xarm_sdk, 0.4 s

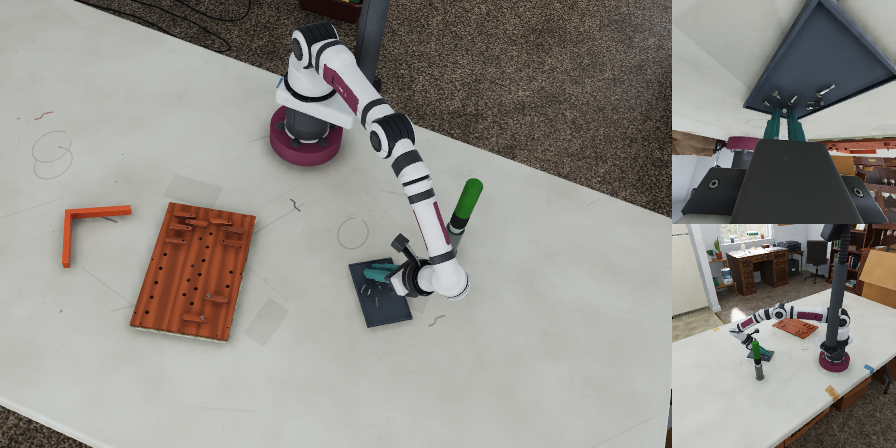R 286 275 19, -30 -60 -74, 89 -45 0, 10. Camera 1062 356 1255, -56 -13 -82, -37 92 11
arm.set_servo_cartesian([286.2, 274.9, 19.0, 179.7, 42.1, 63.2])
arm.set_gripper_position(107)

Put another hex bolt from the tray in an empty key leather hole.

arm.set_servo_cartesian([286.2, 275.0, 16.9, 179.7, 42.1, 63.2])
arm.set_gripper_position(1)
